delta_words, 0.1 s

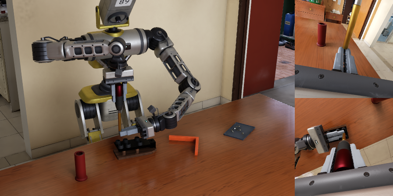R -114 647 1549, 0 100 0, -95 0 -32, 32. L -106 803 1554, -94 11 -31, -32 0 95, 4. Base. Camera 916, 0 39 92, 100 0 0

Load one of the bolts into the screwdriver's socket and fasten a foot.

R right 0 tipaway 0 close 10 L right 0 tipaway 0 open 40 B500500500
